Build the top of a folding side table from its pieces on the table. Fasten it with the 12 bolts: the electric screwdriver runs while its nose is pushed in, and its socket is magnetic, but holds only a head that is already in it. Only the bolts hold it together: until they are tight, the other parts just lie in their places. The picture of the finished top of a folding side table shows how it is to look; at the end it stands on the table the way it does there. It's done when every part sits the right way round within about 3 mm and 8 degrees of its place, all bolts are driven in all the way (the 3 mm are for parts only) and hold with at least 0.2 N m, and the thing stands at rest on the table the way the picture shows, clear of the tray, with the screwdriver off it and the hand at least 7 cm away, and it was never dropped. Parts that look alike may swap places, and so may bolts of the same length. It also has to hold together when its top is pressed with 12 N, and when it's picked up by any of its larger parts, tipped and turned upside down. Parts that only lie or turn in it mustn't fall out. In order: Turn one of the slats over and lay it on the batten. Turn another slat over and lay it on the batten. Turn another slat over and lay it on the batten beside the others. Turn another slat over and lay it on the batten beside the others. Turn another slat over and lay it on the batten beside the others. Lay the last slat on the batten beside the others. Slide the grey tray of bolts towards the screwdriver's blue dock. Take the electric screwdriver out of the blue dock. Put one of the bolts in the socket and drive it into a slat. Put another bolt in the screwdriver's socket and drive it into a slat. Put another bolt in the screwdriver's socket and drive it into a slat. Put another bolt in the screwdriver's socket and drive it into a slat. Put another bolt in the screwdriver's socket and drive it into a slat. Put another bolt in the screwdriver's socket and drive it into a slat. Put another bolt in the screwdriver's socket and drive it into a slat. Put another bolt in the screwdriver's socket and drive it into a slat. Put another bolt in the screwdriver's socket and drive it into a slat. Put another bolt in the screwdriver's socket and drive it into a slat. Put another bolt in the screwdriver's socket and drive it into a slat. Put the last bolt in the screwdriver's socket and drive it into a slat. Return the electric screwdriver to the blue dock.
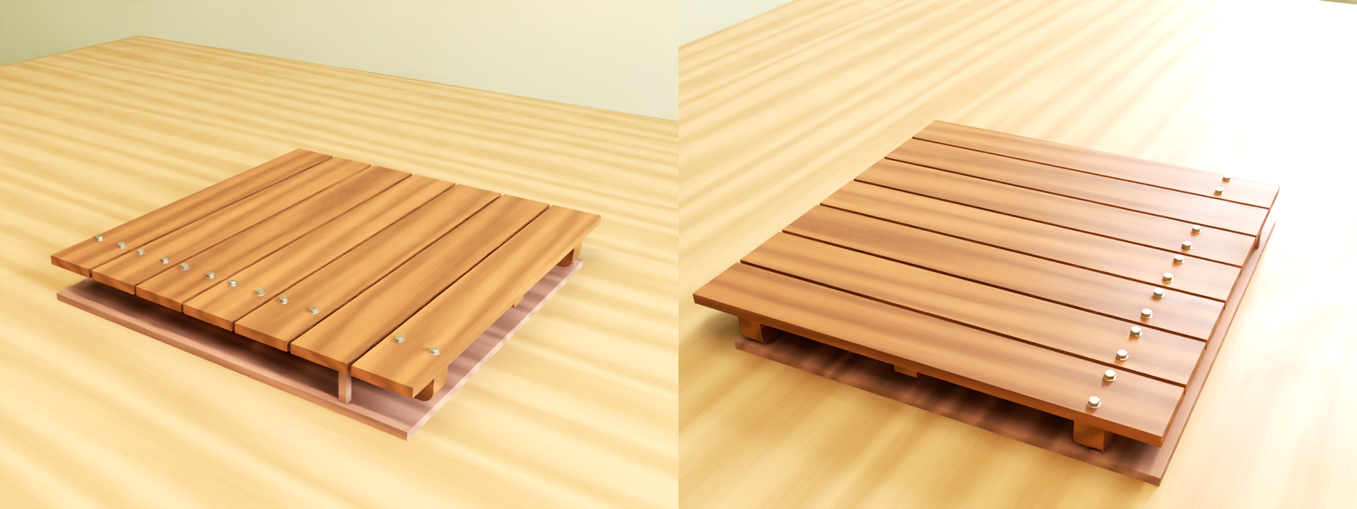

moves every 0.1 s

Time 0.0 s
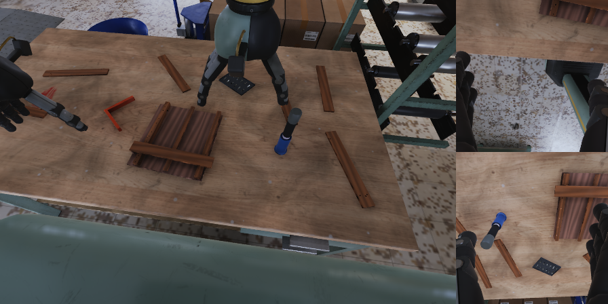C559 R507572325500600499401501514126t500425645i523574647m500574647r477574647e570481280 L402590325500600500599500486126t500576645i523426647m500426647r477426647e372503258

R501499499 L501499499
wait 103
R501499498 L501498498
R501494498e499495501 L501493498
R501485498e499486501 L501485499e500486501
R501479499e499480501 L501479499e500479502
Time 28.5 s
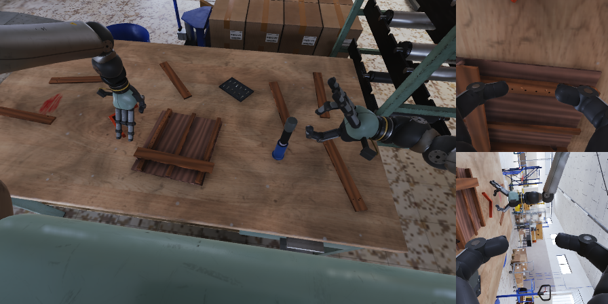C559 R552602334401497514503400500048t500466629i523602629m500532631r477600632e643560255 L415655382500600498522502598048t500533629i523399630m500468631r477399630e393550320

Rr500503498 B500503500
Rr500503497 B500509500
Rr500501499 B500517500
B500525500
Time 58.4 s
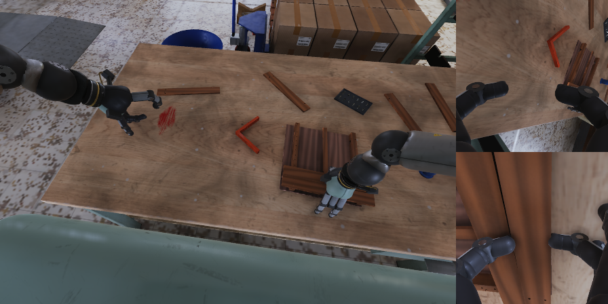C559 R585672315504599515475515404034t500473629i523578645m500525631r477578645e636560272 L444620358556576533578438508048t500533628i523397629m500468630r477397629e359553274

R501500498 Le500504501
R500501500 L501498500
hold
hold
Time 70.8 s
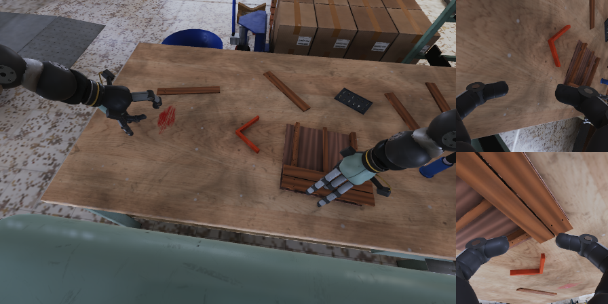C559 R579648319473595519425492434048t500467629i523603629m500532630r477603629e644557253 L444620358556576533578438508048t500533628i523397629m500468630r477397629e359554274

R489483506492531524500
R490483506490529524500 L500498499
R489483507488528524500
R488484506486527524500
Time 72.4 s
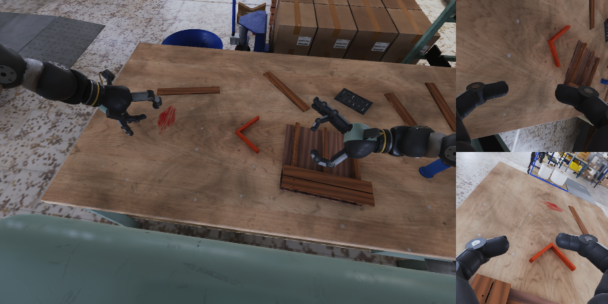C559 R556618332404521518508459591048t500467629i523603629m500532630r477603629e644564246 L444620358556576533578438508048t500533628i523397629m500468630r477397629e359554274

R490487505475504519500
R491490504478502516500
R493492503483501513500
R495493502488500510500
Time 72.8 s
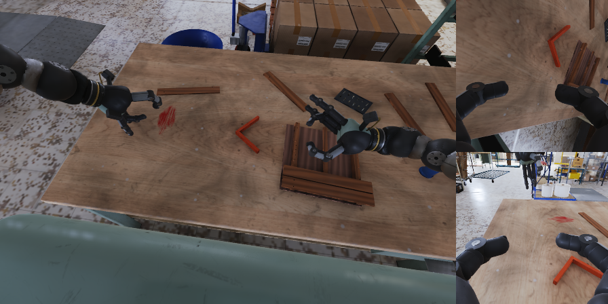C559 R553614334401505516516490598048t500467629i523603629m500532630r477603629e643570249 L444620358556576533578438508048t500533628i523397629m500468630r477397629e359554274

R497494501491500507500
R497496500493500505500e499502505
R498498500496500503500
hold
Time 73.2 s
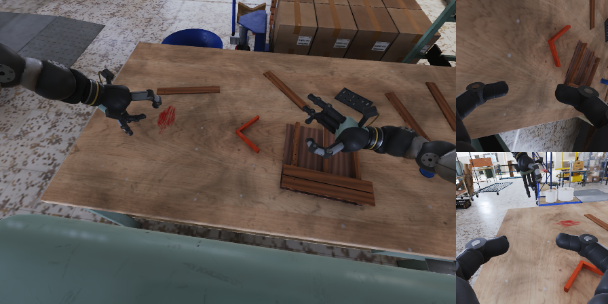C559 R552612334401500516516500599048t500467629i523603629m500532630r477603629e642571251 L443619358556576533578438509048t500533628i523397629m500468630r477397629e359554274

hold
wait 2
B500500499
B499504492
B498511480
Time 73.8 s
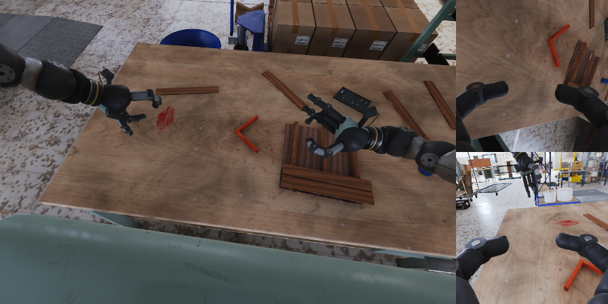C559 R552612334401500516516500599048t500467629i523603629m500532630r477603629e642571252 L443619358556576533578438508048t500533628i523397629m500468630r477397629e358554273

B496520466
B495527453
B494533441
B494537434
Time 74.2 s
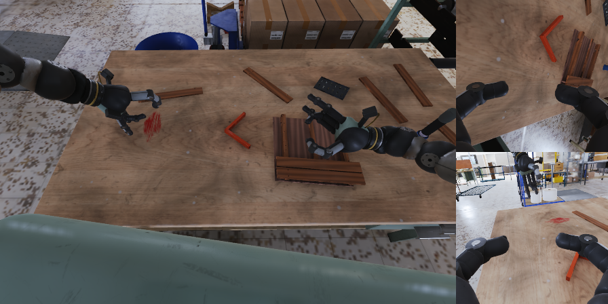C559 R552612334401500516516500599048t500467629i523603629m500532630r477603629e644571255 L443619358556576533578438508048t500533628i523397629m500468630r477397629e360554270

B494540430
B494540428
B493540427
B494537432
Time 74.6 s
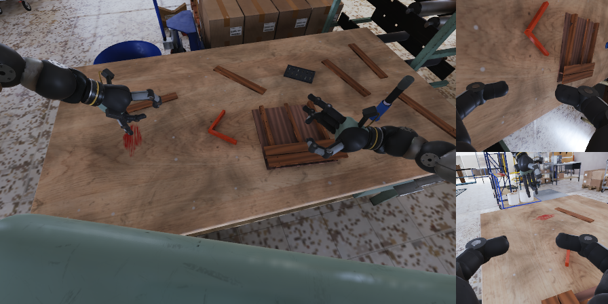C559 R552612334401500516516500599048t500467629i523603629m500532630r477603629e644571255 L444619358556576533578438508048t500533628i523397629m500468630r477397629e360554271

B494533441
B495529449
B496521463
B498514475
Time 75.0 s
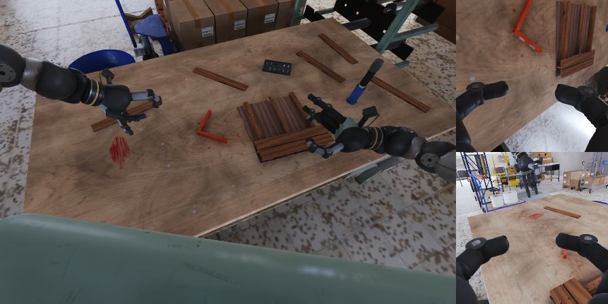C559 R552612334401500516516500599048t500467629i523603629m500532630r477603629e644571253 L444619358556576533578438508048t500533628i523397629m500468630r477397629e360554273

B499505489
B497504491
B492508481
B487514466
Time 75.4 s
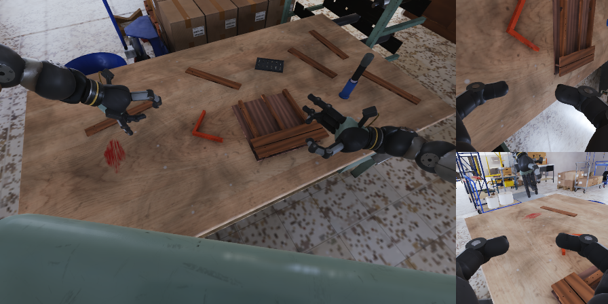C559 R552612334401500516516500599048t500467629i523603629m500532630r477603629e642571253 L443619357556576533578439509048t500533628i523397629m500468630r477397629e358554271

B482520453
B478525443
B475529435
B474531430
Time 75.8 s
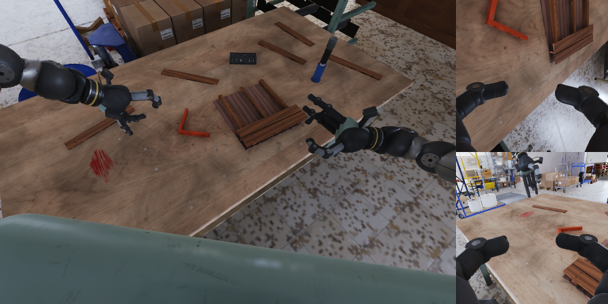C559 R552612334401500516516500599048t500467629i523603629m500532630r477603629e643571256 L443619358556576533578438508048t500533628i523397629m500468630r477397629e359554271

B474532427
B474532427
B475530431
B478526441
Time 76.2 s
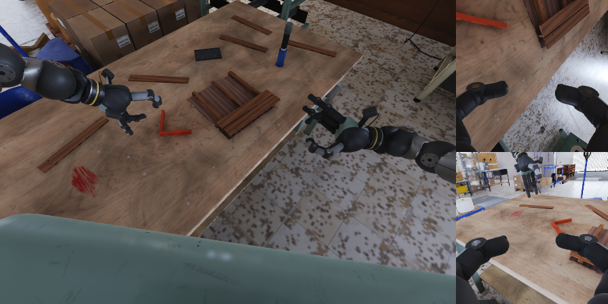C559 R552612335401500516516500599048t500467629i523603629m500532630r477603629e643571256 L444619358556576533578438508048t500533628i523397629m500468630r477397629e360554272

B481522450
B486516461
B491510475
B496504489
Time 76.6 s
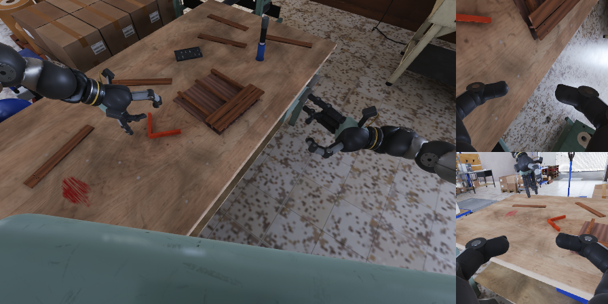C559 R552612335401500516516500599048t500467629i523603629m500532630r477603629e643571252 L444619358556576533578438508048t500533628i523397629m500468630r477397629e360554274

hold
hold
hold
hold
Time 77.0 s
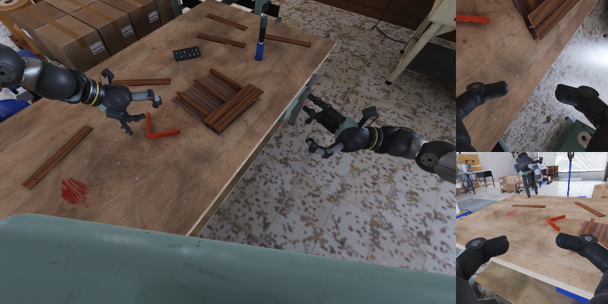C559 R552612334401500516516500599048t500467629i523603629m500532630r477603629e642571251 L443619358556576533578438509048t500533628i523397629m500468630r477397629e359554274

hold
hold
hold
hold
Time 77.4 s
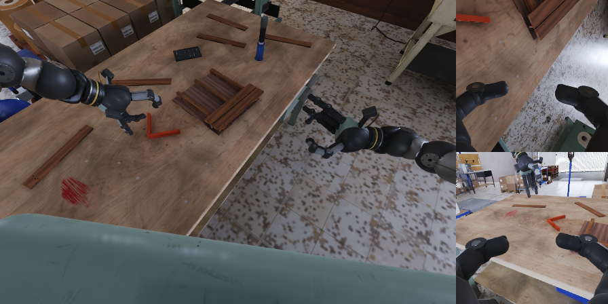C559 R552612334401500516516500599048t500467629i523603629m500532630r477603629e642571251 L444619358556576533578438508048t500533628i523397629m500468630r477397629e359554274

hold
hold
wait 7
L497500499498497499500
L494501499494492498500
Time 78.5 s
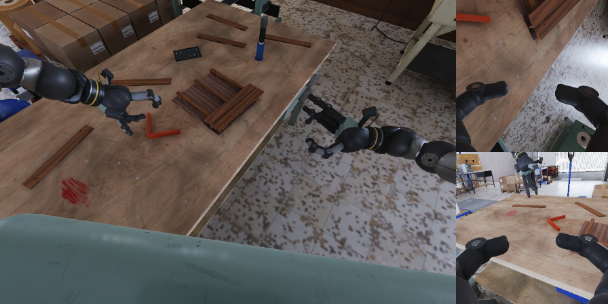C559 R552612334401500516516500599048t500467629i523603629m500532630r477603629e642571251 L443619358556576533578438511048t500533628i523397629m500468630r477397629e359554273

L489503499490487496500
L485505498486482495500
L479507498481476494500
L473508498477469492500
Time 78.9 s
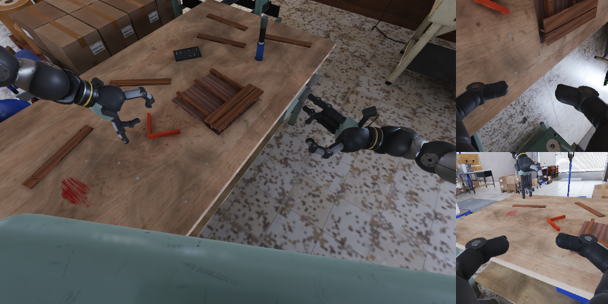C559 R552612334401500516516500599048t500467629i523603629m500532630r477603629e642571251 L437622358553579531566439543048t500533628i523397629m500468630r477397629e358554272

L469509499475464491500
L469510498474462492500
L469510498475461492500
L469510499476460492500
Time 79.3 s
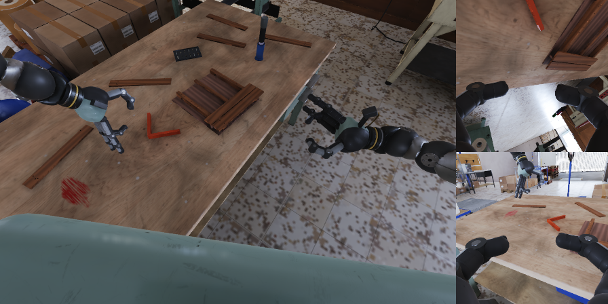C559 R552612334401500516516500599048t500467629i523603629m500532630r477603629e642571251 L423626357547584528519459589048t500533628i523397629m500468630r477397629e358554270

L469509499477461493500
L469509498477460493500
L470509498478459494500
L470508498479459494500
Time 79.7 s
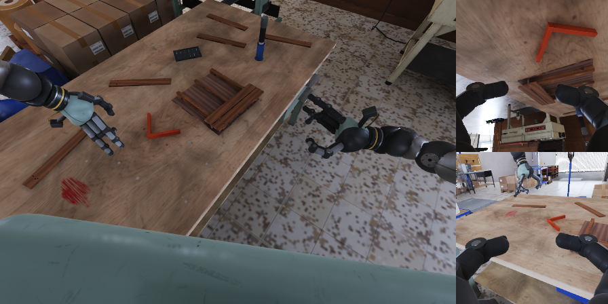C559 R552612334401500516516500599048t500467629i523603629m500532630r477603629e642571251 L409631357540588524459493591048t500533628i523397629m500468630r477397629e358555269

L470508498480458495500
L469509498480458495500
L470509498481458495500
L470510499482457496500
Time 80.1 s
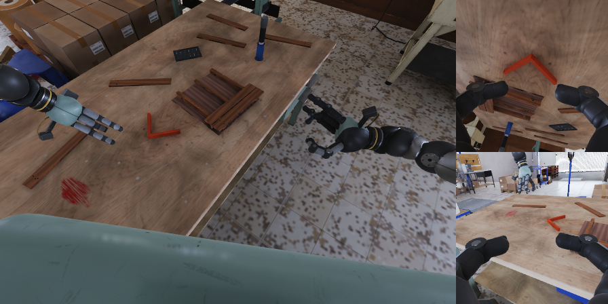C559 R552612334401500516516500599048t500467629i523603629m500532630r477603629e642571251 L396635357533592520414520547048t500533628i523397629m500468630r477397629e358555270

L469510499483456497500
L469509498484456497500
L469509498485455498500
L470510499485456498500
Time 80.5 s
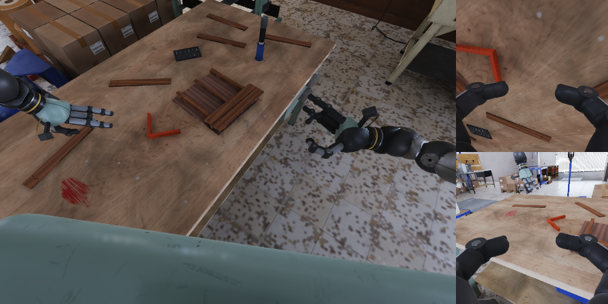C559 R552612334401500516516500599048t500467629i523603629m500532630r477603629e642571251 L383639356526595516405528487048t500533628i523397629m500468630r477397629e359555273

L469510499486455498500e503499511
L470509498487455499500
L470508498489455500500
L469509498489455501500
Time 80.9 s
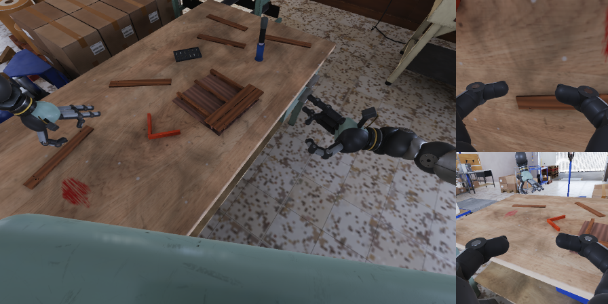C559 R552613334401500516516500599048t500467629i523603629m500532630r477603629e642571251 L368645356518598511444520420048t500533628i523397629m500468630r477397629e360556277

L469509498490454501500
L469509498491454501500e505500513
L470510497492455502500
L470509498493454503500
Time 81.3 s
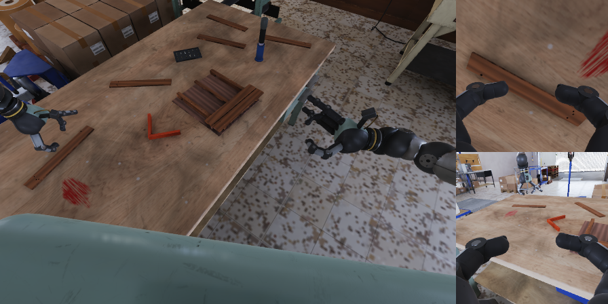C559 R552613334401500516516500599048t500467629i523603629m500532630r477603629e642571251 L354650356510599507508506401048t500533628i523397629m500468630r477397629e362558282

L471509498494455503500
L472508499495457503500
L475508499496461503500
L480507499497467503500
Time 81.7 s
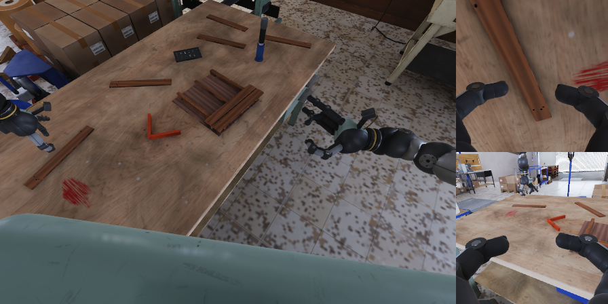C559 R552613334401500516516500599048t500467629i523603629m500532630r477603629e642571251 L341654355504600503566500425048t500533628i523397629m500468630r477397629e365560288

L484504499499475503500e506502511
Re500504500 L489502499499482503500
L492501498499486502500e504501508
L493501498500489501500
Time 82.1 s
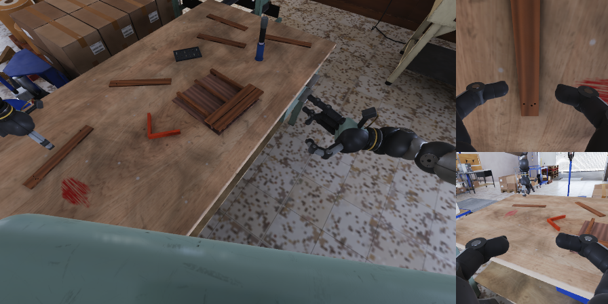C559 R552612334401500516516500599048t500467629i523603629m500532630r477603629e643571251 L336656355500600500586501450048t500533628i523397629m500468630r477397629e367561292

L496499500500493501500
hold
hold
L500499498
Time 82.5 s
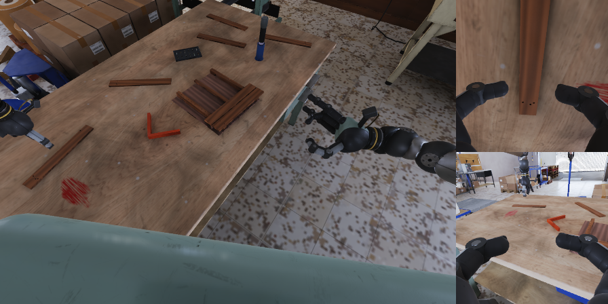C559 R552612334401500516516500599048t500467629i523603629m500532630r477603629e643571251 L334656355499600500590501455048t500533628i523397629m500468630r477397629e368561293

hold
hold
hold
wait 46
L501502498
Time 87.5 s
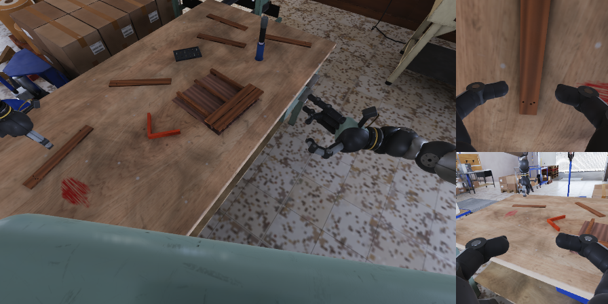C559 R552612334401500516516500599048t500467629i523603629m500532630r477603629e643571251 L334656355499600500589501455048t500533628i523397629m500468630r477397629e368561293

L500506498
L498514496
L497523494500499500500
L496528494
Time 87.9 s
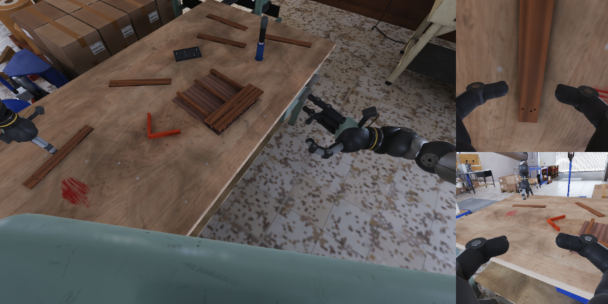C559 R552612334401500516516500599048t500467629i523603629m500532630r477603629e643571251 L333664354499600500590501456048t500533628i523397629m500468630r477397629e369564294

L495529494501499499500
L497525496
L499521497
L501515498
